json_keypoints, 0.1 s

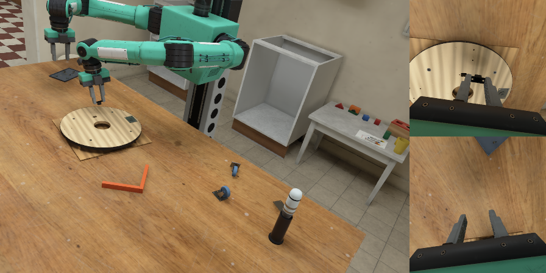R 585 -297 180, 0 1 -100, -98 17 0, 45. L 575 -33 94, -10 19 -98, -96 23 14, 26. Base. Camera 1305 999 752, -71 -47 -52, -63 75 19
{"right": {"points": [584.7, -298.1, 299.9, 616.6, -303.0, 179.9, 553.0, -291.7, 179.9]}, "left": {"points": [586.4, -55.7, 211.6, 552.2, -28.1, 97.6, 596.9, -38.9, 91.0]}, "base": [0.0, 0.0, 0.000]}

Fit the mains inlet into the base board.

{"right": {"points": [584.9, -297.9, 299.9, 616.6, -303.0, 179.8, 553.0, -291.7, 180.0]}, "left": {"points": [614.0, -41.7, 195.8, 592.1, -15.6, 80.3, 611.6, -19.0, 77.5]}, "base": [-0.1, -0.1, 0.000]}
